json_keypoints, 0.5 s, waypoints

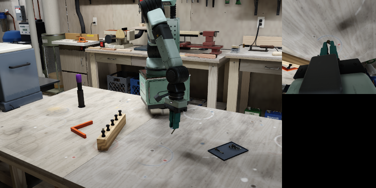R 476 -94 119, 3 -7 -100, 93 37 0, 11. Camera 1540 -449 627, -93 19 -31, 21 98 -3
{"arm": {"points": [473.1, -85.7, 238.6, 462.2, -99.2, 118.9, 490.6, -87.9, 118.9]}}

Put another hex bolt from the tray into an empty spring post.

{"arm": {"points": [397.5, -300.9, 246.4, 379.2, -257.4, 135.7, 398.9, -254.2, 135.5]}}
